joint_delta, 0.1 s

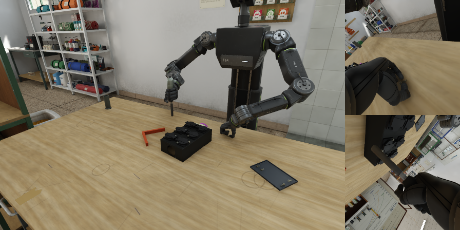R joints 23 49 -42 113 -5 -27 -36, 592 -193 222, 96 -26 -10, 24 96 -16, 0, tips 30 53 86, 17 30 59, 5 26 63, -7 23 59, -18 23 58. L joints 41 34 -69 83 90 -68 -75, 413 93 -1, -7 2 -100, 35 94 0, 4, tips 15 -28 90, 15 -52 92, 5 -37 62, -8 -34 56, -18 -33 50. Torso joints 751. Base. Camera 1338 426 577, -72 -55 -42, -59 81 -5

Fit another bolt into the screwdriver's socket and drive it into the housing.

R503502498501505498500500t499502499i499508488m500512483r498515487l499512478 L498497500492500502492499t500500500i500501500m500500500r500500500l500500500 B500500500
